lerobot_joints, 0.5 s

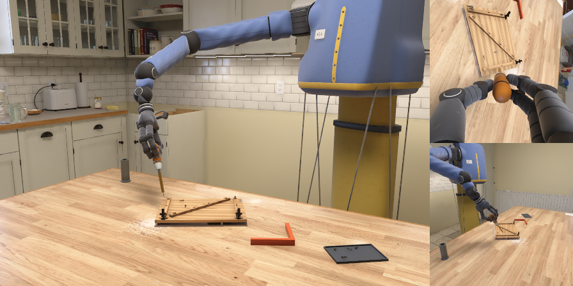R joints 79 42 -102 79 -44 19 87, 896 -191 204, 9 57 -82, 70 55 45, 18, tips 0 -24 175, 15 18 177, -15 13 176. Torso joints 903. Base. Camera 1505 1152 523, -54 -82 -19, -83 55 0
{"j1.pos": 79.4, "j2.pos": 42.0, "j3.pos": -101.8, "j4.pos": 79.0, "j5.pos": -43.9, "j6.pos": 19.2, "j7.pos": 87.1, "grip.pos": 12, "thumb_x.pos": 0.0, "thumb_y.pos": -24.5, "thumb_z.pos": 174.8, "index_x.pos": 15.2, "index_y.pos": 18.3, "index_z.pos": 176.7, "middle_x.pos": -15.2, "middle_y.pos": 13.4, "middle_z.pos": 176.2, "t1.pos": 903.0, "forward.pos": 0.0, "left.pos": 0.0, "turn_left.pos": 0.0}

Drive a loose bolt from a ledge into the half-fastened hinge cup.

{"j1.pos": 89.8, "j2.pos": 25.6, "j3.pos": -112.5, "j4.pos": 72.6, "j5.pos": -52.2, "j6.pos": 16.8, "j7.pos": 65.5, "grip.pos": 2, "thumb_x.pos": 0.0, "thumb_y.pos": -3.8, "thumb_z.pos": 166.1, "index_x.pos": 15.2, "index_y.pos": -3.7, "index_z.pos": 166.7, "middle_x.pos": -15.2, "middle_y.pos": 3.6, "middle_z.pos": 172.1, "t1.pos": 902.1, "forward.pos": 0.0, "left.pos": 0.0, "turn_left.pos": 0.0}
